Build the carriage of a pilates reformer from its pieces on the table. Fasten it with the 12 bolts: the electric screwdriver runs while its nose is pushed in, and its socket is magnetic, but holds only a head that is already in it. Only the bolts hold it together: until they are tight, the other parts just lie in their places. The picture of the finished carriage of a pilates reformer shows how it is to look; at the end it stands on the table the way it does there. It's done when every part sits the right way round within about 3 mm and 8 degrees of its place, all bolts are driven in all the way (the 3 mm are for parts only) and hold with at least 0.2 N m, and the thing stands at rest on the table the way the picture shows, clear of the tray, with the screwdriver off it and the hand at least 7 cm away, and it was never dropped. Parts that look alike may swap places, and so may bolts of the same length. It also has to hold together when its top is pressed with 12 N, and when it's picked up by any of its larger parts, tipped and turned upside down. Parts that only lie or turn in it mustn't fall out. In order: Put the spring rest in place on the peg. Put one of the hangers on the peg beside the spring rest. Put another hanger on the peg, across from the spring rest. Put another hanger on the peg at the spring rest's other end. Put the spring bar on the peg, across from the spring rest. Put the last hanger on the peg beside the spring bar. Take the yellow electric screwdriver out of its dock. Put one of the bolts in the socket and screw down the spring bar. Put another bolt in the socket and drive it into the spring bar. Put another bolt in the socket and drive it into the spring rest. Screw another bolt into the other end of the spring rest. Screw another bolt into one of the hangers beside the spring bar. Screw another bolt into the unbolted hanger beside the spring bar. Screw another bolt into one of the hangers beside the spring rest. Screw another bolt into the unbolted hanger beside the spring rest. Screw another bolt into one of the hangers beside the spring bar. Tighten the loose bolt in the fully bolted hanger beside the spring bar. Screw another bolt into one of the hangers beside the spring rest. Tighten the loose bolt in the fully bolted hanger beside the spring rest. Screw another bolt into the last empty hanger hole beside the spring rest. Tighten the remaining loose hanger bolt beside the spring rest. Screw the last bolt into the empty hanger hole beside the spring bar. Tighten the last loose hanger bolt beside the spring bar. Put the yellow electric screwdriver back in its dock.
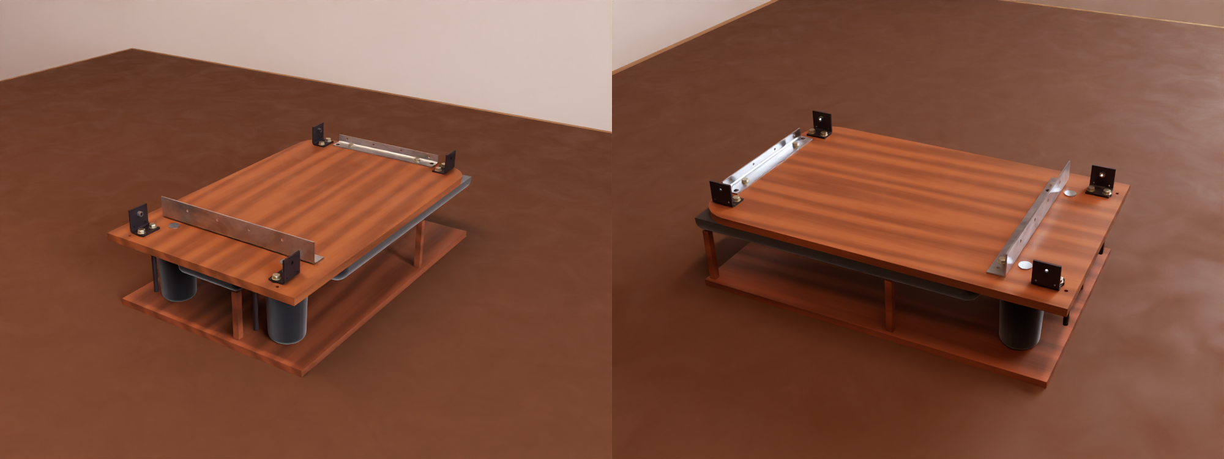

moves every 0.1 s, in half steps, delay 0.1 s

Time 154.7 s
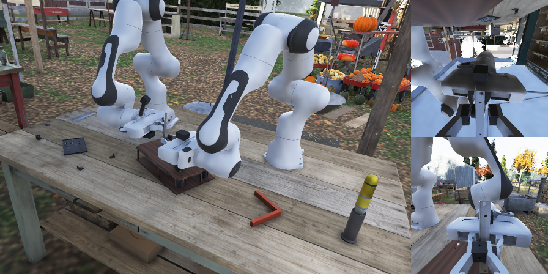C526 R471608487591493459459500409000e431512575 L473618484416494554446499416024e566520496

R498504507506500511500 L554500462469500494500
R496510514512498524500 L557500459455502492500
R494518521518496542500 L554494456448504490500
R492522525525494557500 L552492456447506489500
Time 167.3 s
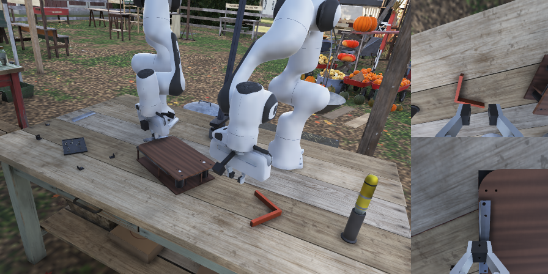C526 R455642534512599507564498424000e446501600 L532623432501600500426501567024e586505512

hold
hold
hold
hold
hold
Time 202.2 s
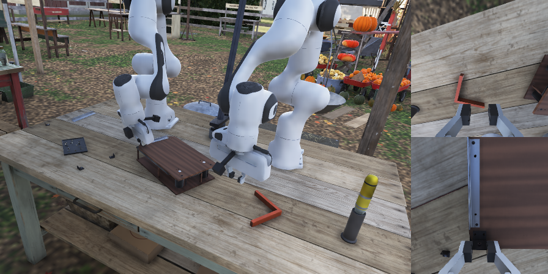C526 R443643518518597517565501424018e440505587 L532623432501600500426501567024e586505512

R500502500500500500514
R500502500500500500506
hold
hold
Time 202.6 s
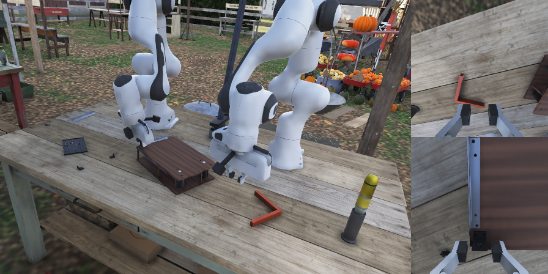C526 R443643518518597517565501424027e439505587 L532623432501600500426501567024e586505512

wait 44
R500498500
R496486498
R492472496500500500505
R475458497502502499500
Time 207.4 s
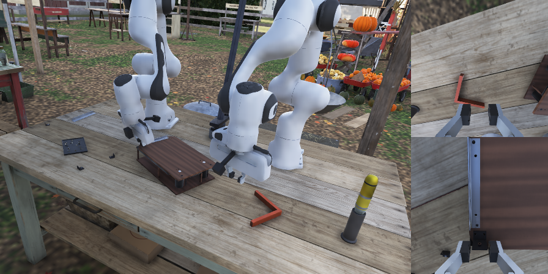C526 R443642518518597517565501424024e440505588 L532623432501600500426501567024e586505512

R457456501502504496500
R431478510502508493500
R413508519505510493500
R405536523505510493500
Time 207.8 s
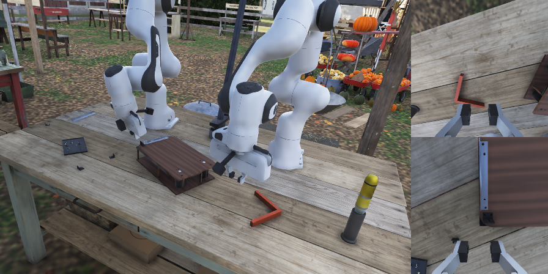C526 R434635518521596517563500422029e439503594 L532623432501600500426501567024e586505512

R411550520505508493500
R425558519503508495500
R443558515502508496500
R468550508
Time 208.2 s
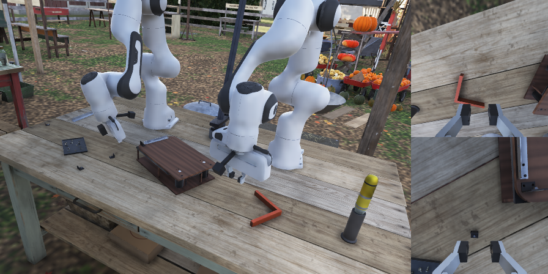C526 R414645523527594519557500418029e429508583 L532623432501600500426501567024e586505512

R487540503502502499500
R497522500
hold
hold
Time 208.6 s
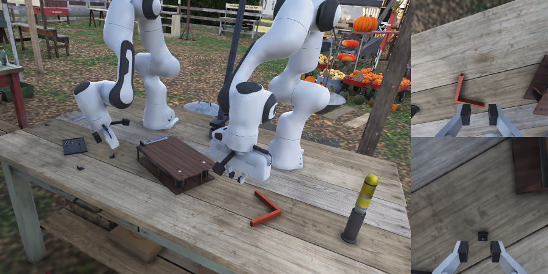C526 R411653524529594519556500417029e427511579 L532623432501600500426501567024e586505512

hold
hold
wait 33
R503504500
R507516497
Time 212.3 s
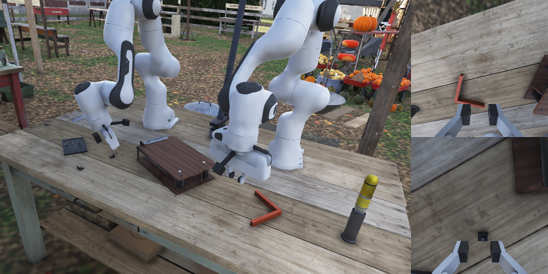C526 R411653524529594519556500417029e427511579 L532623432501600500426501567024e586505512

R509528495
R507534497
R503530497500502500500
R500526500
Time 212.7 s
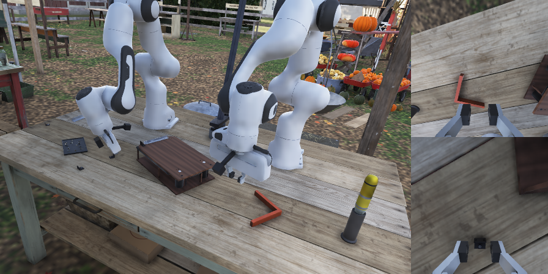C526 R412658523529594519556500417029e426513575 L532623432501600500426501567024e586505512

R498520501
R500514500
R502508499
R502506499
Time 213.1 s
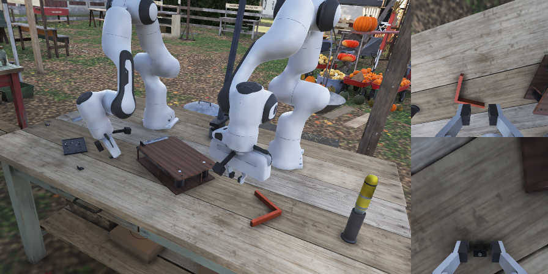C526 R412662523529594519555500417029e424516572 L532623432501600500426501567024e586505512

R500504500
R500502500
hold
R500500500500500500470
hold
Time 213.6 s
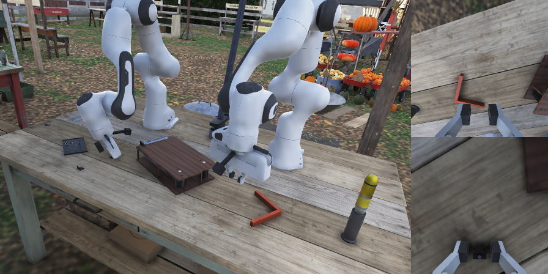C526 R413663523529594519555500417029e424517571 L532623432501600500426501567024e586505512

hold
hold
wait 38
R500496500 L498500501500498500500
R499480498 L491498508500488500500
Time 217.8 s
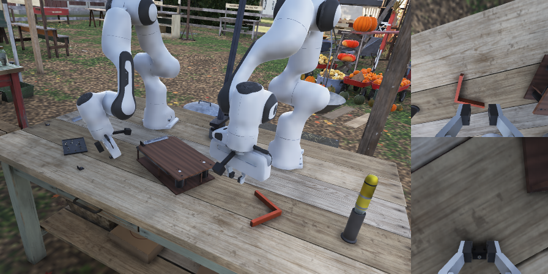C526 R413662523529594519555500417019e424516571 L532623432501600500426501567024e586505512

R500462497499496498500 L481496515500474500504
R508440494491484495500 L468490524501456502500
R520428489483472488500 L460486530504442502500
R531422480477464485500 L451480532507432502500
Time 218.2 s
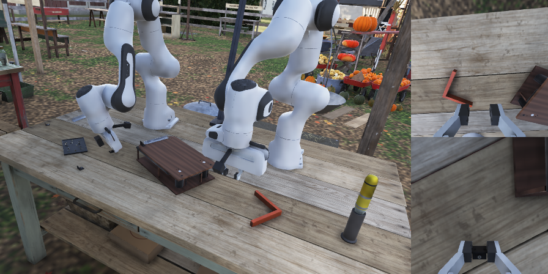C526 R414653522530594517561494421019e426512577 L527622436500600500412500547028e585504513

R541424474473460483500 L450480533510428502500
R552428468471458483500 L445478537513428503500
R555432466470458485500 L445476537517430505500
R555436463469458487500 L443476538522432505500
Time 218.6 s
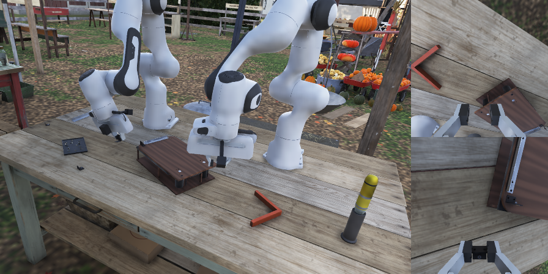C526 R423638516537593508580473446019e432506588 L516618443497600507400497495028e584504515

R555438460467458488500 L445478540531434506504
R560440459466458489500 L442478542536440507500
R564442458466458489500 L440476543540446509500
R566446457464460491500 L440476546547452511497
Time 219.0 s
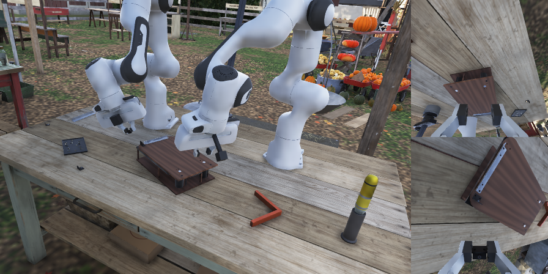C526 R435624508543590498589457482019e437502596 L504613451485596524414499449032e582504516

R567452456462460492500 L441478548554458513500
R567458456462460495500 L439480549559468516500
R568466457461460496500 L438484553562476519500
R573474459458460496500 L439490555566484524500
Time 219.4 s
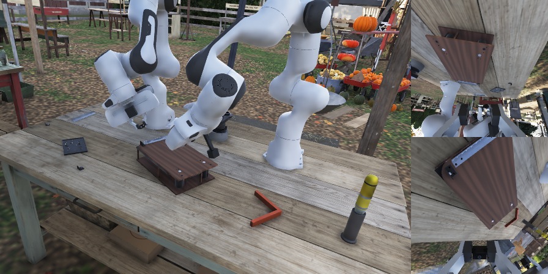C526 R450615499550586489586453522019e441501599 L491608461467579552431517430029e579506512

R574484458458460496500 L443494557562490529500e464528462
R568500460460464499500 L450504556554494528500
R557514469466470499500 L457510552540498524500
R540524480479482499500 L468516544521500514500
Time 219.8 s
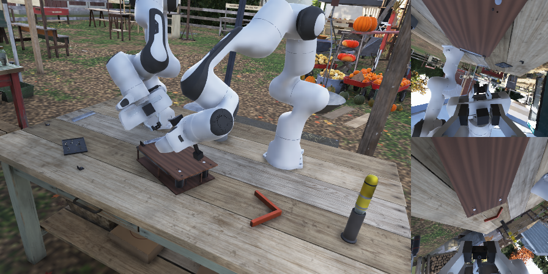C526 R465612491556580479573464558019e443502596 L479608473451545574431533435029e572512505

R524526488492494499500 L478514533
R511516494 L489508519
L498504504
hold
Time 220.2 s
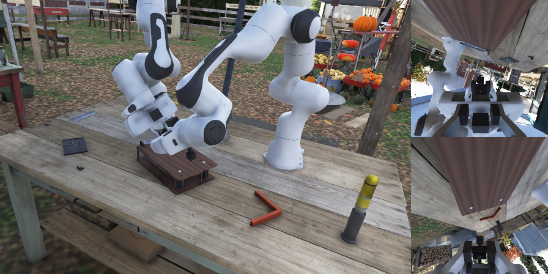C526 R469616489558578477570467564019e443504591 L475610479450539577430534437029e569514504

hold
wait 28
L497500503
L492504509501500502500
L487508516
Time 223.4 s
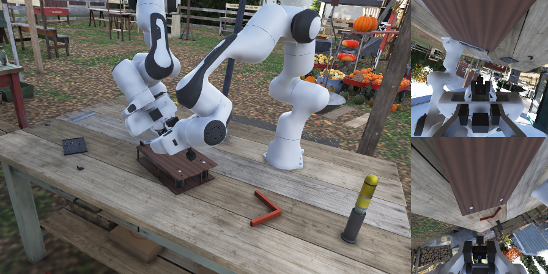C526 R469616489558578477570467564019e443504591 L475610480449539577430533437029e569514504

L487512518
L488510520
L488510517
L490508513
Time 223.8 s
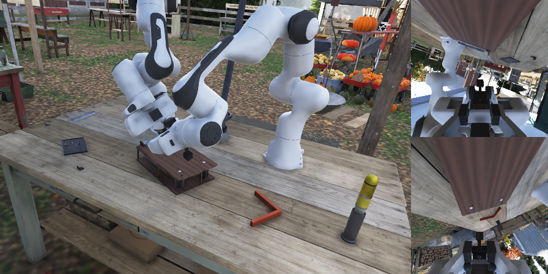C526 R469616489558578477570467564019e443504591 L472612483449538577430533437029e568515504

L493506511500498500500
L496502508
hold
hold
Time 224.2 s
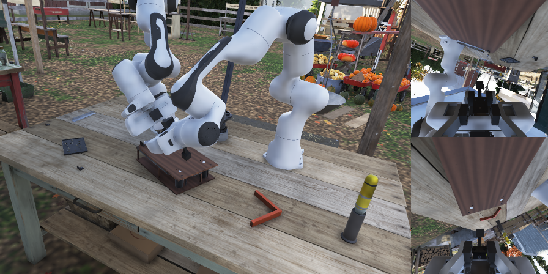C526 R469616489558578477570467564019e443504591 L471613485449538577430533437029e567515504

L499500498500500500471
hold
hold
hold
hold
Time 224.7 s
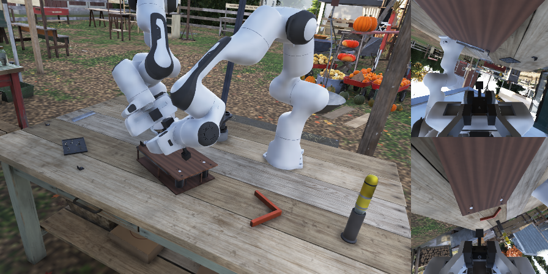C526 R469616489558578477570467564019e443504591 L471613485449538577430533437020e567515504

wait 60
R500500500500500500515
R500500500500500500511
hold
hold
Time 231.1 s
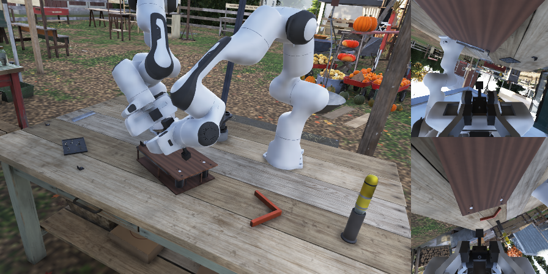C526 R469616489558578477570467564033e443504591 L471613485449538577430533437019e567515504

hold
hold
hold
R491488502
R481474505
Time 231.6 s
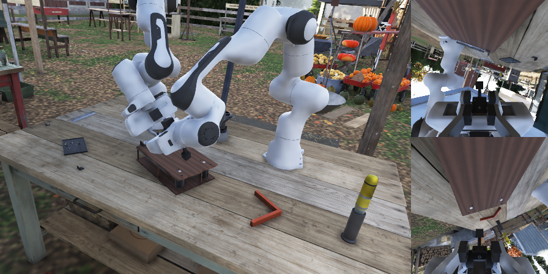C526 R469616489558578477570467564030e443504592 L471613485449538577430533437019e567515504

R465460510495492507500
R449456516490482513500 L502500499498500501500
R429468517485470520500 L505504496493506503500
R416490514483460527500 L508510491483512504500
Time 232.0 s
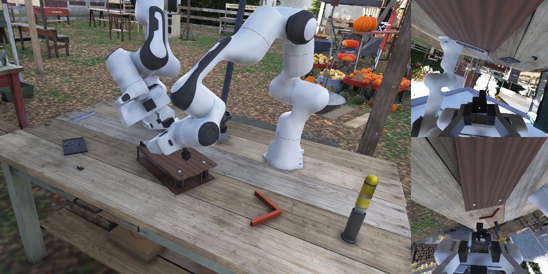C526 R460608491554581478566476571030e443502598 L471613485449539577430532437019e567515504

R411510510484456528500 L515518483468524508500
R411520508484456528500 L521522478455534511500
R409530505486456527500 L526524471446546513500
R409532502486456527500 L526524469444556514500
